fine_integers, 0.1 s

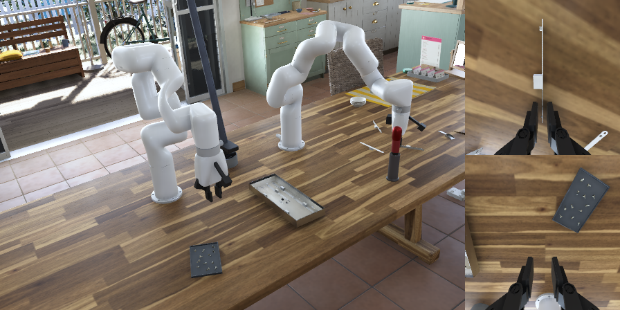R 409 -300 171, 0 0 -100, 0 -100 0, 27. L 396 668 29, 0 0 -100, 44 -90 0, 13. Camera 1476 -857 920, -76 46 -46, 55 83 -8
40922,-29967,17105,31408,10,37,2700,39583,66819,2913,-30601,-7097,52,1324

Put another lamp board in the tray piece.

40917,-29976,17107,31408,6,36,2700,39588,66830,2709,-30592,-7102,38,1324
